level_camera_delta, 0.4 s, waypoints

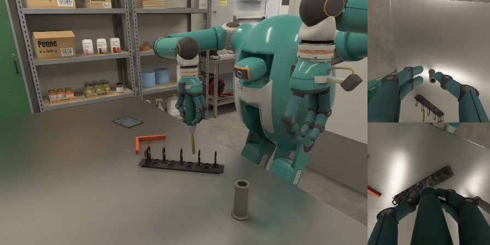R 19 319 861, 4 100 -5, 78 -6 -62, 27, tips 0 -22 145, 12 21 146, -12 21 146. L 235 218 494, 0 100 0, -85 0 -52, 22, tips 0 20 145, 12 -19 147, -12 -18 146. Base. Camera 1259, -1 36 93, 100 2 0

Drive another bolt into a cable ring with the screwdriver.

R505521499500500500485t500527488i500479492m500479492 L500500500500500500501t500499500i500500500m500500500 B500500500
